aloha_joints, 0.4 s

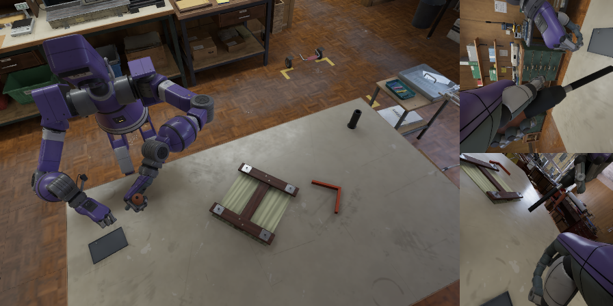R joints 67 33 -25 113 49 -82 -8, 553 -127 154, 19 -3 -98, 69 72 11, 0, tips 18 39 106, 20 52 108, 7 44 64, -10 42 57. L joints 120 38 -79 93 74 -42 -42, 668 39 305, 76 0 -65, -5 100 -5, 0, tips 65 -96 79, 21 -30 71, 5 -25 64, -11 -25 57. Torso joints 376. Base. Camera 1136 202 1119, -58 19 -79, 37 93 -5
[2.096, 0.655, -1.374, 1.623, 1.300, -0.736, -0.741, 0.00, 0.065, -0.096, 0.079, 0.021, -0.030, 0.071, 0.005, -0.025, 0.064, -0.011, -0.025, 0.057, 1.177, 0.573, -0.438, 1.967, 0.864, -1.434, -0.143, 0.00, 0.018, 0.039, 0.106, 0.020, 0.052, 0.108, 0.007, 0.044, 0.064, -0.010, 0.042, 0.057, 0.376, 0.000, 0.000, 0.000]

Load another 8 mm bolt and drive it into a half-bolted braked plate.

[2.084, 0.590, -1.350, 1.488, 1.510, -0.745, -0.920, 0.00, 0.064, -0.096, 0.080, 0.021, -0.030, 0.069, 0.006, -0.029, 0.061, -0.012, -0.027, 0.053, 1.169, 0.593, -0.441, 1.921, 1.060, -1.338, -0.456, 0.01, 0.018, 0.043, 0.104, 0.019, 0.049, 0.106, 0.007, 0.044, 0.064, -0.010, 0.043, 0.057, 0.378, 0.000, 0.000, 0.000]
